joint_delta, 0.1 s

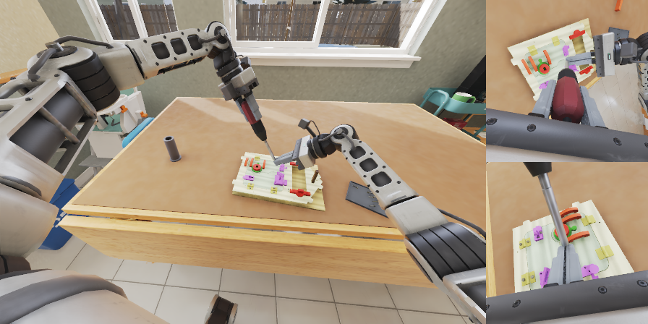R joints 57 7 -45 55 -95 72 -62, 562 55 77, 0 78 -63, 100 -2 -2, 1. L joints 101 35 -94 64 -57 82 3, 562 154 230, 0 -50 -87, -42 -79 45, 34. Torso joints 337. Base. Head 20 42. Camera 119 28 456, 70 25 -67, 34 -94 0

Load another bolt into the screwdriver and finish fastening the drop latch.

R503497501495506504495499 L498500500505499492503466 B500500500
